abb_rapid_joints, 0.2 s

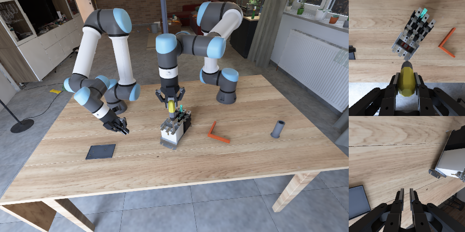R joints -17 -9 136 118 64 -12, 433 -284 120, 1 46 -89, 12 88 46, 12. L joints 34 12 83 96 90 34, 468 -13 299, -1 0 -100, 0 100 0, 30. Camera 1102 -23 760, -76 2 -65, 8 100 -6
T_ROB_R: MoveAbsJ [-16.8,-8.8,135.6,118.1,63.7,-11.6], vmax, fine, tool0;
T_ROB_R: g_MoveTo 12.3;
T_ROB_L: MoveAbsJ [33.5,12.2,83.4,95.5,89.6,33.5], vmax, fine, tool0;
T_ROB_L: g_MoveTo 29.9;

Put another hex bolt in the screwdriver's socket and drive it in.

T_ROB_R: MoveAbsJ [-17.1,-8.4,135.5,119.5,67.4,-28.3], vmax, fine, tool0;
T_ROB_R: g_MoveTo 12.8;
T_ROB_L: MoveAbsJ [33.5,12.2,84.2,96.3,89.5,33.3], vmax, fine, tool0;
T_ROB_L: g_MoveTo 0.0;
